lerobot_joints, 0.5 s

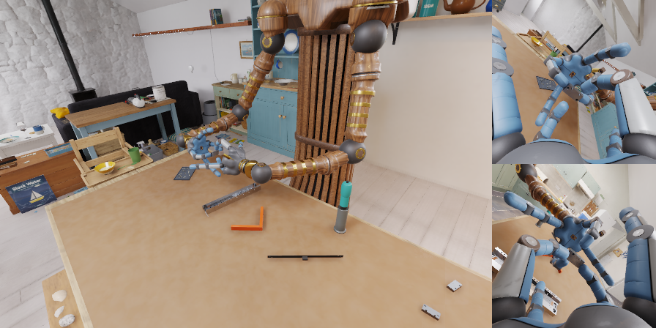R joints 78 28 -79 82 118 -91 -1, 583 -189 240, 1 100 3, 100 -1 -1, 33, tips 0 -26 164, 115 0 177, 0 26 163, -115 0 177. L joints 40 16 -68 89 102 -61 96, 582 -176 242, 0 -100 0, 0 0 100, 40, tips 0 30 163, 146 0 158, 0 -30 163, -144 0 159. Torso joints 458. Base. Camera 1161 658 737, -59 -65 -49, -71 70 -7
{"right_j1.pos": 77.5, "right_j2.pos": 27.6, "right_j3.pos": -78.5, "right_j4.pos": 82.4, "right_j5.pos": 118.5, "right_j6.pos": -90.7, "right_j7.pos": -1.3, "right_grip.pos": 17, "right_thumb_x.pos": 0.0, "right_thumb_y.pos": -26.3, "right_thumb_z.pos": 163.6, "right_index_x.pos": 115.4, "right_index_y.pos": 0.1, "right_index_z.pos": 177.1, "right_middle_x.pos": 0.1, "right_middle_y.pos": 26.1, "right_middle_z.pos": 163.3, "right_ring_x.pos": -115.5, "right_ring_y.pos": 0.0, "right_ring_z.pos": 177.1, "left_j1.pos": 39.7, "left_j2.pos": 15.8, "left_j3.pos": -68.0, "left_j4.pos": 89.1, "left_j5.pos": 101.9, "left_j6.pos": -61.4, "left_j7.pos": 95.5, "left_grip.pos": 21, "left_thumb_x.pos": 0.0, "left_thumb_y.pos": 30.1, "left_thumb_z.pos": 163.3, "left_index_x.pos": 145.5, "left_index_y.pos": 0.0, "left_index_z.pos": 158.1, "left_middle_x.pos": -0.3, "left_middle_y.pos": -29.7, "left_middle_z.pos": 163.3, "left_ring_x.pos": -144.1, "left_ring_y.pos": 0.0, "left_ring_z.pos": 159.3, "t1.pos": 457.6, "forward.pos": 0.0, "left.pos": 0.0, "turn_left.pos": 0.0}

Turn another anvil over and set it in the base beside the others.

{"right_j1.pos": 82.4, "right_j2.pos": 32.3, "right_j3.pos": -85.5, "right_j4.pos": 92.5, "right_j5.pos": 103.5, "right_j6.pos": -85.8, "right_j7.pos": 8.5, "right_grip.pos": 9, "right_thumb_x.pos": 0.0, "right_thumb_y.pos": -15.4, "right_thumb_z.pos": 156.4, "right_index_x.pos": 115.4, "right_index_y.pos": 0.1, "right_index_z.pos": 177.5, "right_middle_x.pos": 0.3, "right_middle_y.pos": 9.8, "right_middle_z.pos": 152.7, "right_ring_x.pos": -115.5, "right_ring_y.pos": 0.0, "right_ring_z.pos": 177.4, "left_j1.pos": 52.9, "left_j2.pos": 13.5, "left_j3.pos": -69.5, "left_j4.pos": 93.8, "left_j5.pos": 95.5, "left_j6.pos": -73.4, "left_j7.pos": 95.3, "left_grip.pos": 24, "left_thumb_x.pos": 0.0, "left_thumb_y.pos": 33.7, "left_thumb_z.pos": 162.8, "left_index_x.pos": 145.7, "left_index_y.pos": 0.0, "left_index_z.pos": 158.1, "left_middle_x.pos": -0.3, "left_middle_y.pos": -33.2, "left_middle_z.pos": 162.8, "left_ring_x.pos": -146.6, "left_ring_y.pos": 0.0, "left_ring_z.pos": 156.9, "t1.pos": 457.8, "forward.pos": 0.1, "left.pos": 0.0, "turn_left.pos": 0.0}
